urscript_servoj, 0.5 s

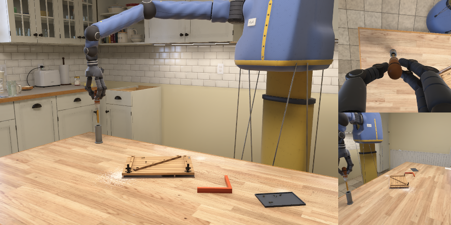R joints 97 43 -125 64 -68 19 -2, 885 -560 282, -7 0 -100, -41 91 3, 18, tips 0 -24 175, 15 19 177, -15 13 176. Torso joints 929. Base. Camera 1505 1152 523, -54 -82 -19, -83 55 0
servoj([1.6942, 0.7448, -2.1865, 1.1092, -1.1870, 0.3341, -0.0428])
rq_move(225)
set_thumb([0.000, -0.024, 0.175])
set_index([0.015, 0.019, 0.177])
set_middle([-0.015, 0.013, 0.176])
set_torso([0.929])
set_base([0.000, 0.000, 0.0000])

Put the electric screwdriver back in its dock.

servoj([1.6751, 0.7462, -2.1799, 1.1066, -1.1671, 0.3237, -0.0392])
rq_move(251)
set_thumb([0.000, -0.005, 0.167])
set_index([0.015, -0.004, 0.167])
set_middle([-0.015, 0.006, 0.174])
set_base([0.000, 0.000, -0.0001])
